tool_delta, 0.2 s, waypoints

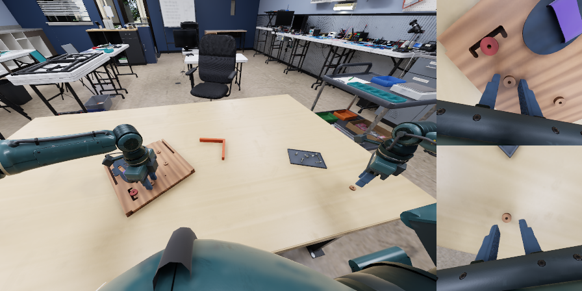R 515 438 306, 0 100 0, 74 0 67, 34. L -247 457 310, 0 100 1, 5 -1 100, 32. Base. Head -12 42. Camera 491, 0 67 75, 100 0 0

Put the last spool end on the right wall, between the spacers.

R500500501 L500500500500500500500 B500500500
